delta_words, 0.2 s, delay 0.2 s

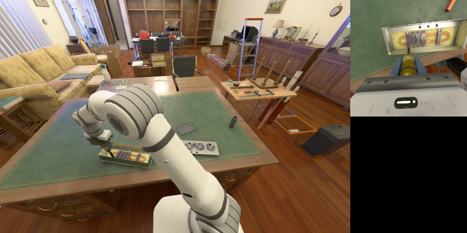R -375 548 370, 0 100 1, 99 0 -16, 33. Base. Camera 709, 0 66 75, 100 0 0

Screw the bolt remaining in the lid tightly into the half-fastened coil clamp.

R right 1 down 2 away 2 close 33 B500500500
